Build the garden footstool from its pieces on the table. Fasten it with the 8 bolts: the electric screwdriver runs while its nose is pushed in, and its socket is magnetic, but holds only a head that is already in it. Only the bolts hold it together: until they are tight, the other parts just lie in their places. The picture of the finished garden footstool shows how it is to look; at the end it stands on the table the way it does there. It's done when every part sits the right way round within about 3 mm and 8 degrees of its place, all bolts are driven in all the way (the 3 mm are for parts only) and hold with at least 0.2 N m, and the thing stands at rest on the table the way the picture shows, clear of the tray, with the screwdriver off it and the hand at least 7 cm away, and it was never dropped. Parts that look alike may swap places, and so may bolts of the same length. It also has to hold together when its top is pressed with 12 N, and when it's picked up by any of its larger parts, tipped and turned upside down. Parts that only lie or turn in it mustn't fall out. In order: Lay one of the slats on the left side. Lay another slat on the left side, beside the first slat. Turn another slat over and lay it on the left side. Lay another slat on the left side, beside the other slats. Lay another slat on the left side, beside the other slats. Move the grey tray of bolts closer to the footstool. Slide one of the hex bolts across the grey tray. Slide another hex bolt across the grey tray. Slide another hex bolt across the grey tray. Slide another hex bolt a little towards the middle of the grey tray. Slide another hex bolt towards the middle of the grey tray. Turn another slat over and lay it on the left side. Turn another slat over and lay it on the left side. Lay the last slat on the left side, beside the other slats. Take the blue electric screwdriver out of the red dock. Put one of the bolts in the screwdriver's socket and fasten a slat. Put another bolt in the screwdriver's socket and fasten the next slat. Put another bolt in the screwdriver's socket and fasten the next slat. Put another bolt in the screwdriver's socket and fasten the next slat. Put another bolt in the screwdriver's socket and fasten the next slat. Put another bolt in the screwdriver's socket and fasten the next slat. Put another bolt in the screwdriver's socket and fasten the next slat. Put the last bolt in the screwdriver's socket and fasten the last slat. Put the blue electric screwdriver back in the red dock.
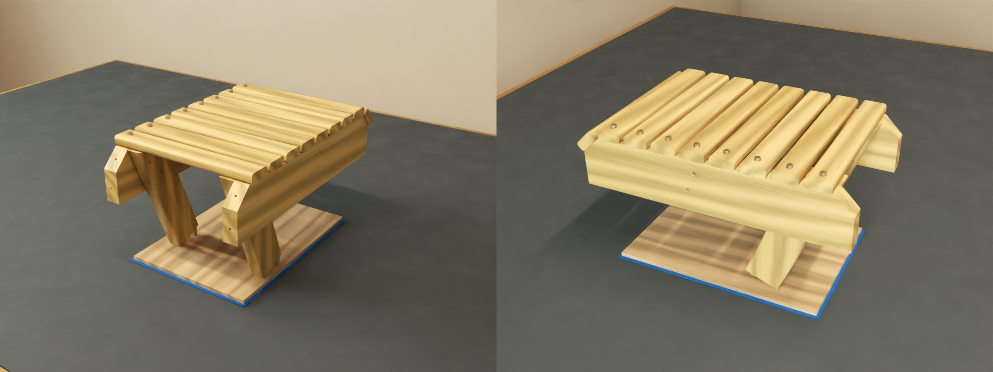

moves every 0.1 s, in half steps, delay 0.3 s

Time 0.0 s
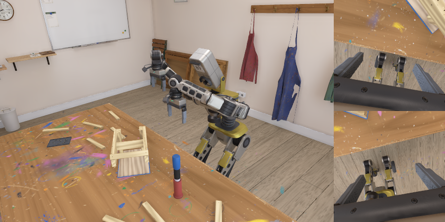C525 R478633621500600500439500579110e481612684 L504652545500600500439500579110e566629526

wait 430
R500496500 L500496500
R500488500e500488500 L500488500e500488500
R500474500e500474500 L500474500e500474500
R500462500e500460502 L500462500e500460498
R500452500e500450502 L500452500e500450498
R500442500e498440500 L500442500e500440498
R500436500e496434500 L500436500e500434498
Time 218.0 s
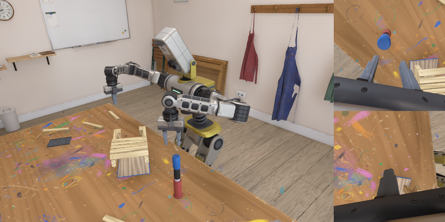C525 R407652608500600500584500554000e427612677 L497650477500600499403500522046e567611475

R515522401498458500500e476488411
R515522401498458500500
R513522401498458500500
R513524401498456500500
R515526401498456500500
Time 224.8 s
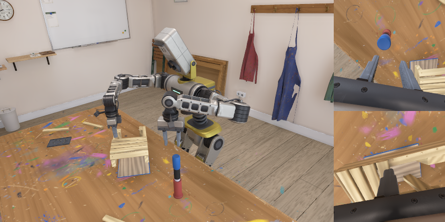C525 R418670538501600500490500599000e421615610 L497650477500600499403500522046e567612475

R486456587500538500500
R483464597500544500500
R481470600502546500500
R483478599502546498500
R483484599502546498500e505492594
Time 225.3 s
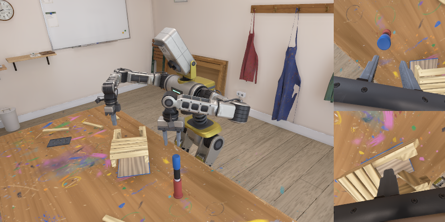C525 R415658554500600500515500599000e418609623 L497650477500600499403500522046e567612475

R483484599500546500500
R485484601502544500500
R485488603502544500500
R483492603502546500500
R483492601502546500500
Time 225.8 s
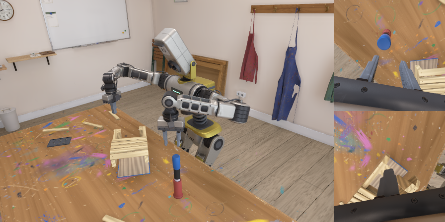C525 R411653580500600499555501584000e418606649 L497650477500600499403500522046e567612475

R483494595502542500500
R486496581500536500500
R491498565500528500500
R493498543502520500500
R496498526502512500500
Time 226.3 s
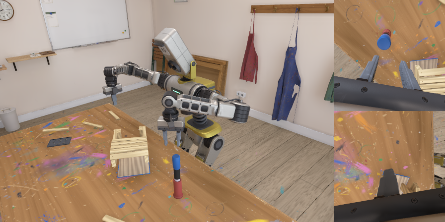C525 R406650607500600500583500555000e425611673 L497650477500600499403500522046e567612475

R497500512
R498500504500502500500
hold
hold
hold
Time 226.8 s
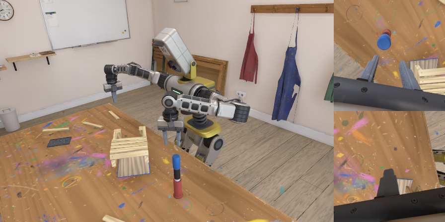C525 R405650616500600500590500544000e429614681 L497650477500600499403500522046e567612475

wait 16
R501502490500496500500e498490494
R504506478500490500500
R507510453500480500500
R509516433500470500500
R512520415500462500500
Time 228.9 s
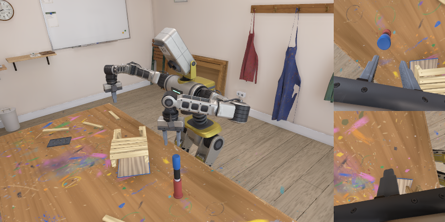C525 R405650614500600500589500545000e429613681 L497650477500600499403500522046e567612475

R515522405500458500500
R517522399500458500500
R517524399498458500500e474488412
R517524401498458500500
R515524401498458500500
